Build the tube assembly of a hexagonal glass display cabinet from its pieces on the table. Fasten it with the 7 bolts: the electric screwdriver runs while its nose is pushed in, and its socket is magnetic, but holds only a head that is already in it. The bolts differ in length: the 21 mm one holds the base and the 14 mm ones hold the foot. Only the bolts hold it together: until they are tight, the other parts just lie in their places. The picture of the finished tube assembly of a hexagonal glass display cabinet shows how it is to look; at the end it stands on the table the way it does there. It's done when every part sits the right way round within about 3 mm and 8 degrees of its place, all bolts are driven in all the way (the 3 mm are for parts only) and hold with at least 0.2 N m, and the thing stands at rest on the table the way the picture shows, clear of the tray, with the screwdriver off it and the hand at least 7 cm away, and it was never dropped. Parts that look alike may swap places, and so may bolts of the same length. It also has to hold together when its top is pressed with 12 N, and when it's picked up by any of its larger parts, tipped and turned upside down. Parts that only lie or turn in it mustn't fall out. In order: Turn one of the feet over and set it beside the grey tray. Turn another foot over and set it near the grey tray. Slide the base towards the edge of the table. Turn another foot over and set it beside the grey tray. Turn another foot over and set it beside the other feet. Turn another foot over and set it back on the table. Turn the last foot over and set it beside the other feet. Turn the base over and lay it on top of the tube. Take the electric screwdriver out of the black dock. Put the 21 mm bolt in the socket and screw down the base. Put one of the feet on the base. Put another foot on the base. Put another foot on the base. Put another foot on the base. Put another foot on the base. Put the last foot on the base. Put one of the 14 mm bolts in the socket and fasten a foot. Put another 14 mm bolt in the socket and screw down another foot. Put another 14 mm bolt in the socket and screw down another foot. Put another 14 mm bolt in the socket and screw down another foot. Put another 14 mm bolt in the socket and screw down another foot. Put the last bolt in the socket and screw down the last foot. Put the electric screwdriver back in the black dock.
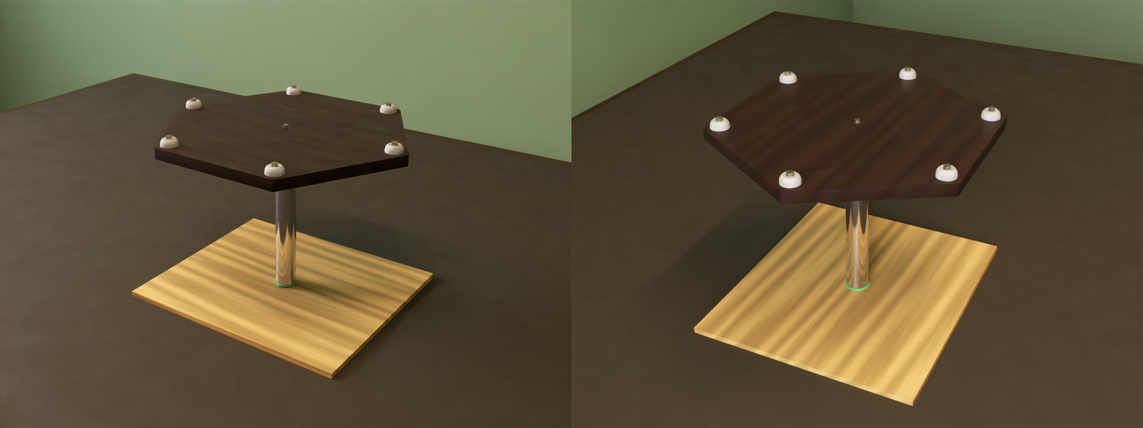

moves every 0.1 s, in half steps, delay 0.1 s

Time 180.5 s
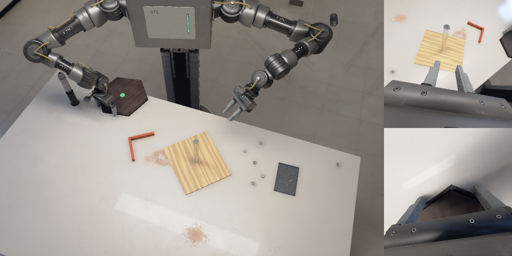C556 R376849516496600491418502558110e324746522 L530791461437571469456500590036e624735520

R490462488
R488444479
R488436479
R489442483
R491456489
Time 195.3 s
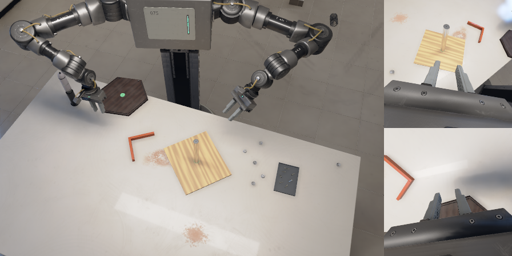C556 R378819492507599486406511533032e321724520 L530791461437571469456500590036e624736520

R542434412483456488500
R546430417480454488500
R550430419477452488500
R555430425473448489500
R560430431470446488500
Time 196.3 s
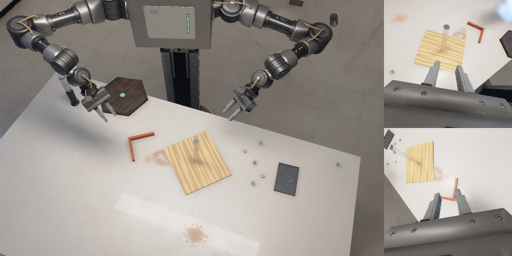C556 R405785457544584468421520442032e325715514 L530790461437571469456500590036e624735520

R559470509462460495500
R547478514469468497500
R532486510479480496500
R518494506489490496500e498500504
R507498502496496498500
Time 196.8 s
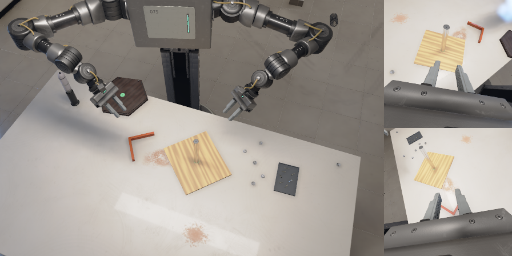C556 R418778459559571462444502417032e324718515 L530790461437571469456500590036e624735520

hold
hold
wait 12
R502498499 L501500502 B500500503
R507498497500498500500 L505500503500498500500 B499500509
R518500493500496500500 L516500507500496500500 B498500518
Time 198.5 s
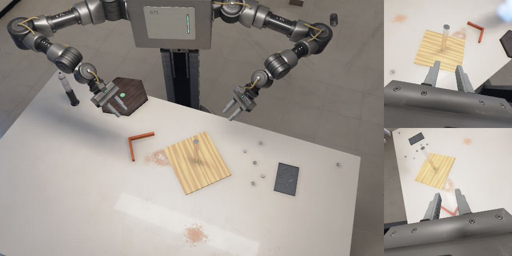C556 R419778459559571462445501417032e324717515 L530790461437571469456500590036e624735520

R527500491500494500500 L527500514500494500500 B497500527
R535498490500492500500 L532500518500492500500 B497500536
R537498491500492500500 L532500520500492500500 B496500543
R535500490500492500500 L530500522500492500500 B495500550
R532500492500492500500 L525498521500492500500 B495500557
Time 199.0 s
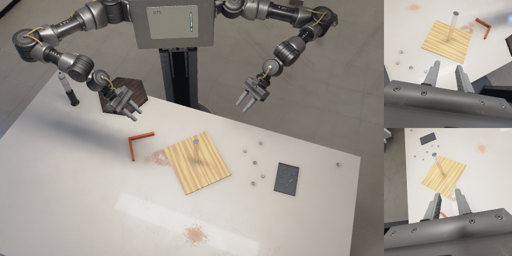C556 R439778453565571472460501408032e337717494 L549791474443571459441500581036e631732547

R532500495498492501500 L523500522500492500500 B494500564
R530500499498494501500 L522500521498494501500 B494500568
R527500501500496500500 L519500521498496501500 B493500573
R524498501500496500500 L514500520500496500500 B493499577
R518498503500496500500 L509498518500496500500 B492499579
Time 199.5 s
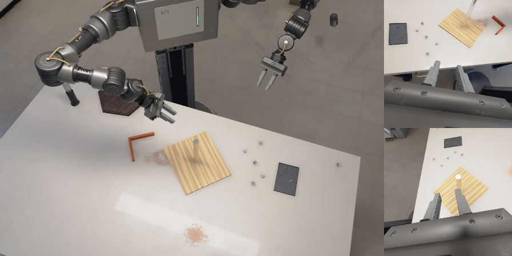C556 R478778452570571493489501401032e369717462 L576791505458571443420500559036e632727599

R513498503499496498500 L508498514500496500500 B492499580
R507500502 L505500509 B492499581
R504500502500498500500 L502500506500498500500 B493499580
L498500501 B493499578
R496500498500502500500 L498500494500500500500 B493499575
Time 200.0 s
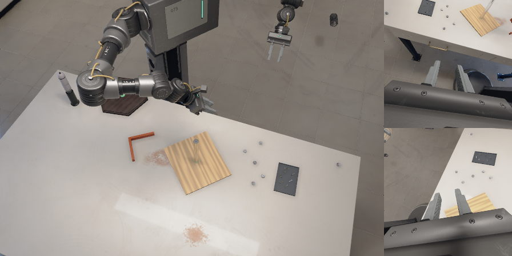C556 R518778465569571517523501403032e411717439 L593791548479571433404500530036e616724655

R491500495 L497500490500502500500 B493499573
R488498494500502500500 L497498490500504500500 B493499567
R485500491500504500500 L496498485 B494500562
R482500487 L498500478500504500500 B495500555
R479500484500506500500 L500500472500506500500 B496500549
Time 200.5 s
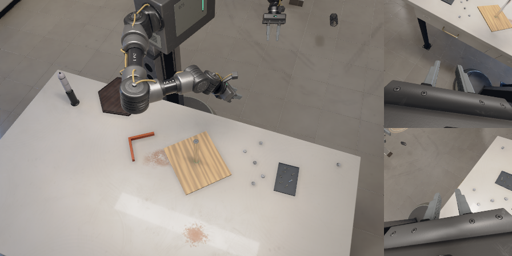C556 R544778484562571533546501411032e447717431 L595790583497571429400500505036e591726692

R478500482500506500500 L499500470500506500500 B496500542
R478500479500506500500 L499498470500506500500 B497500535
R475500479500506500500 L499500470502506499500 B498500526
R473500476500508500500 L502500465502508499500 B498500517
R470500473500510500500 L503500459500510500500 B499500508
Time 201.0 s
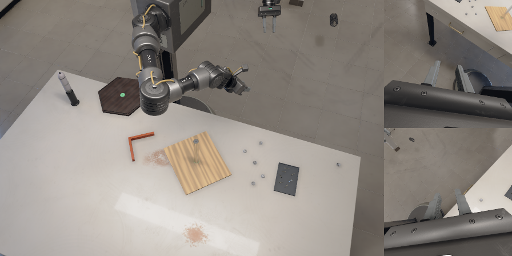C556 R552778493558571539555501417032e462718430 L594790597504571430400500494036e578731705

R471500474502508499500e458496496 L500498459500510500500 B503500502
R476500476502508499500 L501500466 B511500499
R485502484 L502500477500504500500 B521500499
R495504491 L506504488 B531500500
L507504492 B540500500
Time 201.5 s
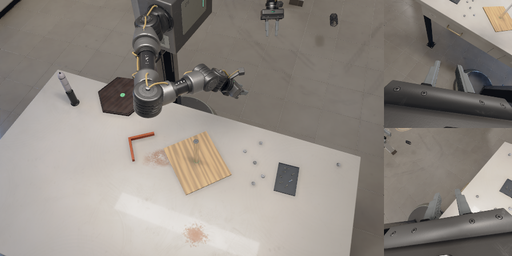C556 R550778487561570536551500414032e458717426 L597790588501571429400501499036e586736697

B548500500
B554500500
L500500500 B560500500
R503502497 B563500500
B566500500
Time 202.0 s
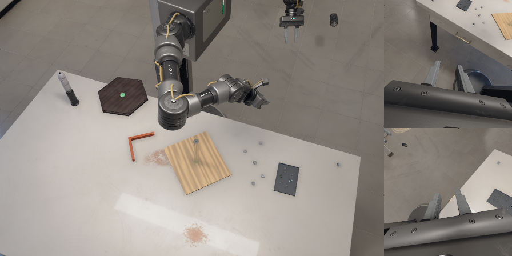C556 R574778473561570536551501414032e481718413 L621790573500571429400501500036e610736683

B567500500
B567500500
B564500500
B561500499
B556500499
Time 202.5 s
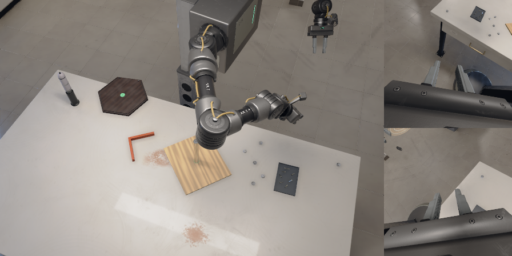C556 R606778454561571537551501414032e513718394 L653791555500571429400500500036e642736665

B549500500
B542500500
B533500500
B524500500
B514500500
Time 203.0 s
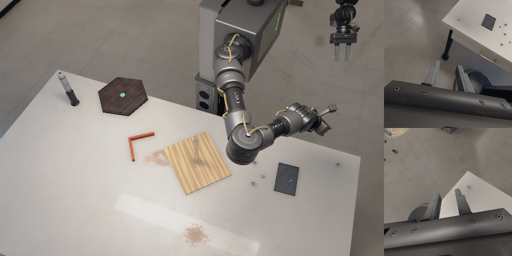C556 R628779441561571536550501414032e535718381 L676791541500571429400500500036e664736652

B505500499
R490496500500502500500 L495498497500502500500 B500500492
R482498491500504500500 L496498485500504500500 B499500481
R472500479500508500500 L499498467500508500500e525508470 B500500469
R466502471500510500500 L498500453500510500500 B500500458
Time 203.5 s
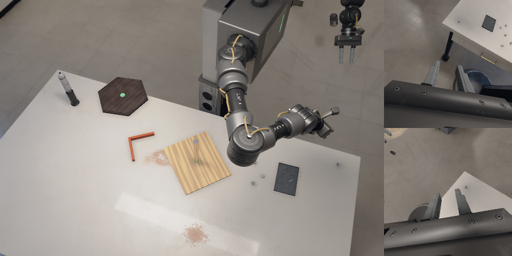C556 R627778437562571534547501412032e532718380 L678791536497571429400500504036e671737645

R461502470500510500500 L497500448502510499500 B500500449
R460500476500510500500 L492498455502510499500 B500500441
R462498485500508500500 L490496462500508500500 B500500434
R467498488500508500500 L489498468500508500500 B500500428
R472500491500506500500 L489500473500506500500 B500500425
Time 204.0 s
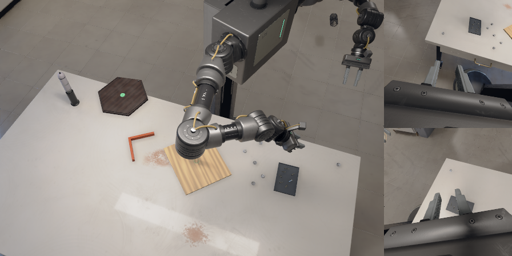C556 R595778419569571515520501402032e488719390 L672790499477571433405500532036e695740607

R479500494500506500500 L492500481500504500500 B500500424
R486500496 L494500489 B500500424
R493498501 L496500495500502500500 B500500424
R501498502 L500500503 B500500430
R511500501500498500500 L506498508500498500500 B500500436
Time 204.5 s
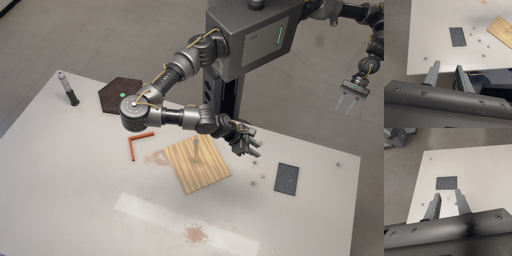C556 R553778410570571492487501401032e443719418 L652791461457571444421500561036e708742556

R520500499500496500500 L514500514500494500500 B500500442
R526500500500494500500 L518500519500494500500 B500500449
R532500498500492500500 L522500524500494500500 B500500460
R539500497500492500500 L527500527500492500500 B500500472
R546498496500490500500 L534500532500490500500 B500500483
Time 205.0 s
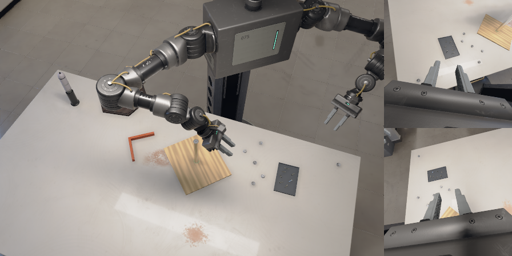C556 R531778412568571480470501405032e424719438 L637790445448571453433500574036e709740528

R550498495498490501500e541490459 L536500535498490501500 B500500493
R547500495498490501500 L535500534498490501500
R537500498500492500500 L527502527500492500500
R520502499 L514502517500494500500
R509500498500498500500 L506498508
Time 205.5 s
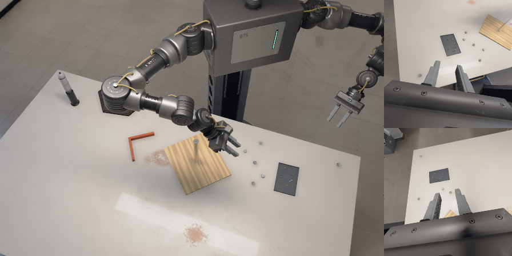C556 R538778411568571483475501403032e430718433 L642791450450571450429500571036e711735536

hold
hold
hold
hold
hold
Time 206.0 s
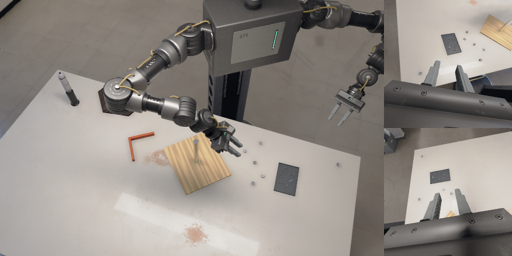C556 R539778411569571484476501403032e431718432 L643790451451571449428500570036e711734538

L499500498
L500500500
hold
hold
hold
